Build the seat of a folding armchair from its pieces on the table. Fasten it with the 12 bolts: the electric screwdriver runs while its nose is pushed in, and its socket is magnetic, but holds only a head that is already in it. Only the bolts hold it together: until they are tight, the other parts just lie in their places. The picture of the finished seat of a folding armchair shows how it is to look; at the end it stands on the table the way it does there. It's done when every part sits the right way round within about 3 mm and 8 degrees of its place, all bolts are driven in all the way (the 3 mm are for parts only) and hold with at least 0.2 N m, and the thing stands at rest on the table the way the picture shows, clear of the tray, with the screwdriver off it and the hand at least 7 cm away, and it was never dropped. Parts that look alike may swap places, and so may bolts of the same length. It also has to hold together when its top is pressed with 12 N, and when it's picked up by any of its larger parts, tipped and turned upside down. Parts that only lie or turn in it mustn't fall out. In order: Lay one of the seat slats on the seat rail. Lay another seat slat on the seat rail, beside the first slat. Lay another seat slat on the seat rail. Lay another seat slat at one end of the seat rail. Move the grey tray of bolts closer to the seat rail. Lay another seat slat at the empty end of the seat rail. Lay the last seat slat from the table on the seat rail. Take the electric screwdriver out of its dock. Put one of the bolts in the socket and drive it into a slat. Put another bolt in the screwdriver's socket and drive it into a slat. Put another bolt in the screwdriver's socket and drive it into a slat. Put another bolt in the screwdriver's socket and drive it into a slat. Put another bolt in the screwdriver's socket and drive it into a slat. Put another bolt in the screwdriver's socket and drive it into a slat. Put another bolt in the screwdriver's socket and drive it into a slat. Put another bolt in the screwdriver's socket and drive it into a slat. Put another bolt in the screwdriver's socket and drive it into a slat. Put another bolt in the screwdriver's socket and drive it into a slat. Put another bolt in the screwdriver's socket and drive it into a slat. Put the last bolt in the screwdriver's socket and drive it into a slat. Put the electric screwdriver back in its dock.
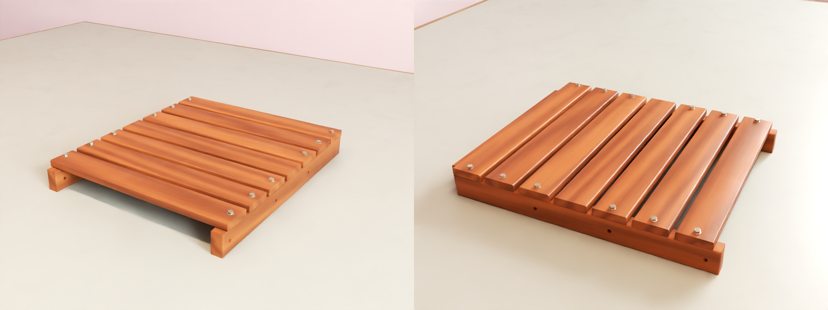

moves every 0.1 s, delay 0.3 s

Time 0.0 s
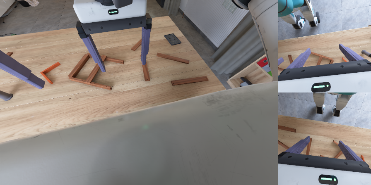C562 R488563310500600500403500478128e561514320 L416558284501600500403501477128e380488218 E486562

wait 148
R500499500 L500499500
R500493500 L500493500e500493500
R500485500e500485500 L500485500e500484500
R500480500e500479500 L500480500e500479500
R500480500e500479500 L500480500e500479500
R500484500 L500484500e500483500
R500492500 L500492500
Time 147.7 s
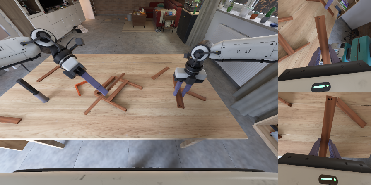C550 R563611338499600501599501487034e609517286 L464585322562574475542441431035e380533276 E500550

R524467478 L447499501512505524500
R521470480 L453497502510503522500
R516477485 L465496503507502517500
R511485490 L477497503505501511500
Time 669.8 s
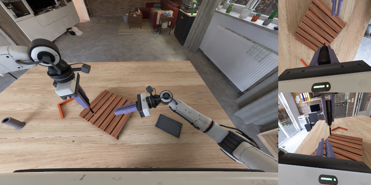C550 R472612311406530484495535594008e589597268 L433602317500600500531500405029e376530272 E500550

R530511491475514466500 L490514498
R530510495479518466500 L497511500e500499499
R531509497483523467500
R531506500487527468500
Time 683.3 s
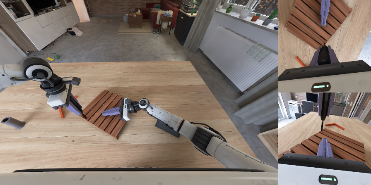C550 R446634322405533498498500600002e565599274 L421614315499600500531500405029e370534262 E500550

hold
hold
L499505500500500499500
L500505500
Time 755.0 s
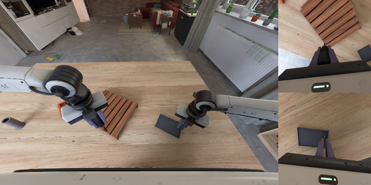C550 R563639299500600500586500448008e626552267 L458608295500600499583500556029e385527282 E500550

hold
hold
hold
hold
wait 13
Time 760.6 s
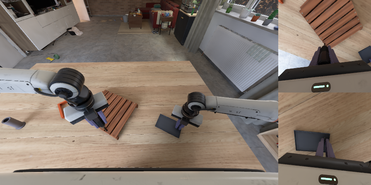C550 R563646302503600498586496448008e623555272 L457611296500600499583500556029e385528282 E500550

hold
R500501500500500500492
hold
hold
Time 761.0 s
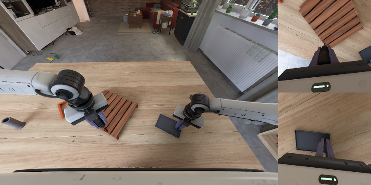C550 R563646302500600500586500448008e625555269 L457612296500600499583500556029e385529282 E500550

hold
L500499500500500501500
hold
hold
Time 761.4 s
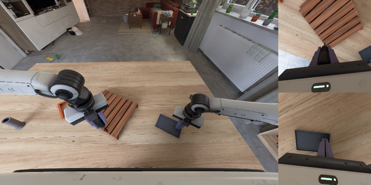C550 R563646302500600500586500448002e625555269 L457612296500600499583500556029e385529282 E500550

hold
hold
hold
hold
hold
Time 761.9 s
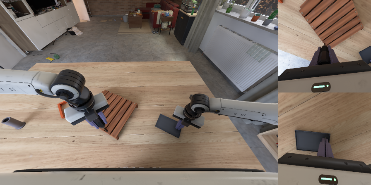C550 R563646302500600500586500448002e625555269 L457612296500600499583501556029e385529282 E500550

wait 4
R500500500
R500494500 L500500500
R500485500 L500502500
R497475500 L500503500
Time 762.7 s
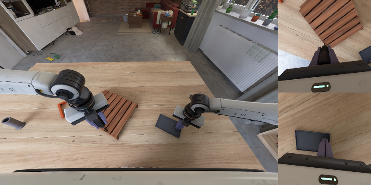C550 R563646302500600500586500448002e625555269 L457612296500600499583501556029e385529282 E500550

R491467501 L500503500
R484462502 L499503500
R477460501499498501500e491486517 L499505500
R468466500499489505500 L499506500e501500501
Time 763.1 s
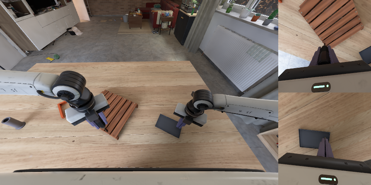C550 R561638302500600501586500448002e625553268 L457613296500600499583500556029e385529282 E500550

R460475500500478511500 L499506500
R456487498500469516500 L499505500
R456498497501464519500 L499505500
R457503498504463522500
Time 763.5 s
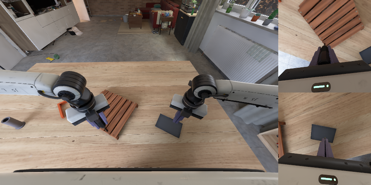C550 R550621302495600500591505459002e622547275 L457613296500600499583500556029e385529283 E500550

R458503500507463523500e499511497 L499505500
R457501501511464524500
R456500501514466525500 L499505500
R457499502518469526500
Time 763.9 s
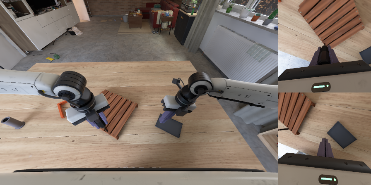C550 R530620302467594493593533513002e620550277 L457614296500600499583501556029e385529283 E500550

R458496504521471527500
R459494506524474527500
R459492508527477527500 L499505500
R460490510531481526500
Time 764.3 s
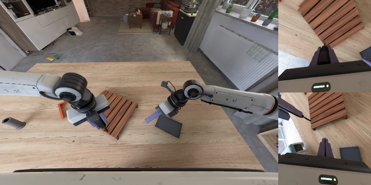C550 R510621303438578490556553564002e618558276 L457615296500600499583501556029e386529283 E500550

R462491512533486525500 L499505500
R462501512530490522500
R461514511524493518500
R465527508515496511500 L499505500
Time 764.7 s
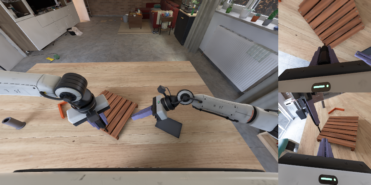C550 R492616307415552494511530595002e614570274 L457615296500600499583501556029e386529283 E500550

R471537504
R474535502 L500505500
R476526501 L500506500
R482517501 L499505500
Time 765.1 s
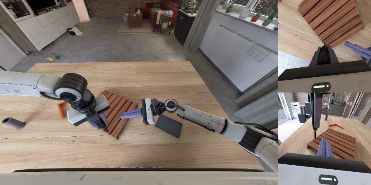C550 R477621311406534498498502600002e602588270 L457615296500600499583501556029e386529283 E500550

R489510500
R494507500 L499505500
R498507500
R500507501 L499505500
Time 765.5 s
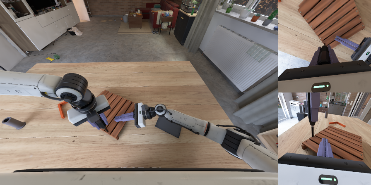C550 R467634312406534498499501600002e591595270 L457615296500600499583501556029e386529283 E500550

R500506500 L499505499
R500507500
hold
R500507500500500498500 L499505500
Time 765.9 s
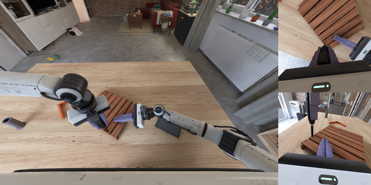C550 R465635312406533498498501600002e589596270 L457615296500600499583501556029e386530283 E500550

hold
L499505500
hold
L499505500
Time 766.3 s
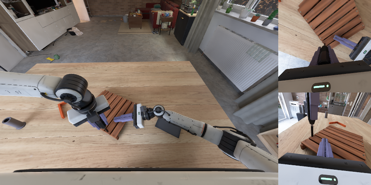C550 R465635312405532499499500600002e588597270 L457615296500600499583501556029e386530284 E500550

L499506500
hold
hold
hold
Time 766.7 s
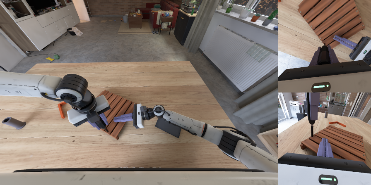C550 R465635312405533499499500600002e588597270 L457616296500600499583501556029e386530284 E500550

hold
hold
L498506500
hold
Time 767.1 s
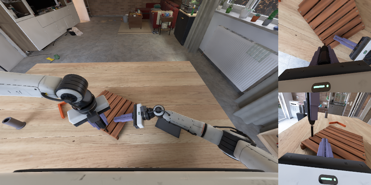C550 R465635312405533499499500600002e588597270 L457616296500600499583501556029e386530284 E500550

hold
hold
L499506500
hold
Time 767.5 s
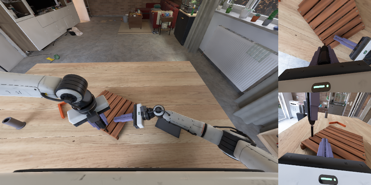C550 R465635312405533499499500600002e588597270 L457616296500600499583500556029e385530283 E500550

hold
hold
L498506501
hold
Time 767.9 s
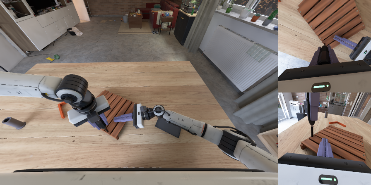C550 R465635312406533499499500600002e588596270 L457616296500600499583501556029e386530284 E500550

hold
hold
hold
hold
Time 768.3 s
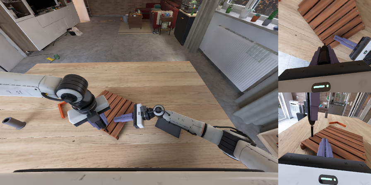C550 R465635312405533499499500600002e588597270 L457616296500600499583501556029e385530284 E500550

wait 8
L499504500
L498500500
L498495500
L499491500
L501486502
L504482507
R501504500 L507477512
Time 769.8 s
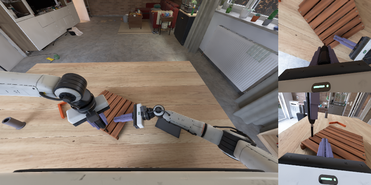C550 R465635312405532499499500600002e588596269 L457615296500600499583500556029e385530283 E500550

R501498500500500499500 L511469516
R501491499500500503500 L514467520
R500482499500500511500 L517474525
R501481500500500515500 L516486524
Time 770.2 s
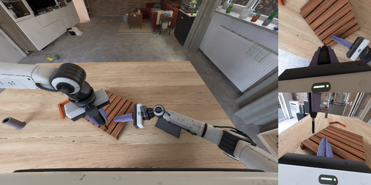C550 R465635312406533499499500600002e589596270 L459607298500600499583501556029e387526284 E500550

R502485501500500514500 L511499517
R501491501500500510500 L505505509
hold
hold
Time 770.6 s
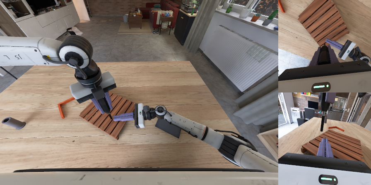C550 R466629312402521499499500600002e588600264 L466596308499600498583501556029e394521289 E500550

hold
hold
hold
hold
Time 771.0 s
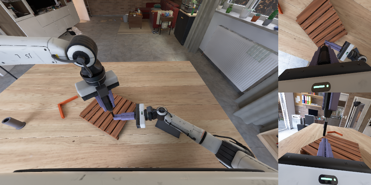C550 R466627312401512499498500600002e586602261 L467597310500600499583501556029e396522290 E500550

hold
L501500500
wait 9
R500500500500500501500
hold
hold
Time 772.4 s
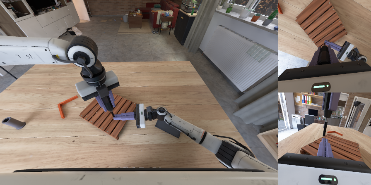C550 R466627312401512499499500600002e586602261 L467598310500600499583501556029e396522290 E500550

hold
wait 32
L498500502e499497498
L497501506
L498501505
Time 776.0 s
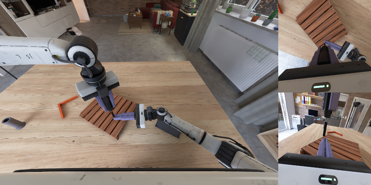C550 R466627312401511499499500600002e586603261 L467598310500600499583501556029e396522290 E500550

R500499500 L499502502
L500502500
L500501500
L500501500
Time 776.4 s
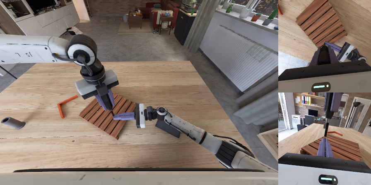C550 R466626312401511499499500600002e586602261 L466598312500600499583501556029e396521290 E500550

hold
L500501500
hold
L500501500
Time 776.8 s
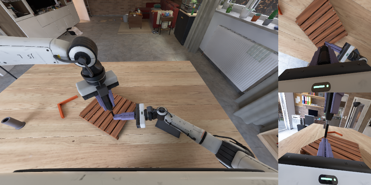C550 R466626312401511499499500600002e586602261 L466599312500600499583501556029e396521290 E500550

L500502500500502500500
L500502500500516500500
L500501500500534500500
L500501500500543500500
